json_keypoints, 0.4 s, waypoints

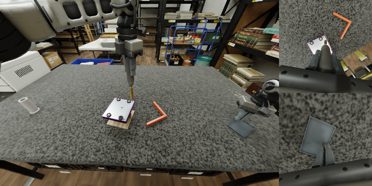R 416 -550 38, 0 7 -100, 50 87 6, 4. L 495 26 286, 0 0 -100, -81 -58 0, 32. Base. Camera 125 -2 469, 77 -2 -64, -3 -100 0
{"right": {"points": [415.9, -558.5, 157.6, 410.1, -560.0, 37.2, 421.9, -539.6, 38.7]}, "left": {"points": [495.3, 26.2, 406.0, 474.3, 11.2, 286.0, 516.2, 41.3, 286.0]}, "base": [0.0, 0.0, 0.000]}

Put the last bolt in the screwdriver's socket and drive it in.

{"right": {"points": [421.0, -494.1, 163.4, 415.6, -460.5, 47.9, 428.6, -446.2, 53.2]}, "left": {"points": [458.5, -50.5, 426.8, 450.4, -56.1, 306.8, 466.9, -44.6, 306.8]}}
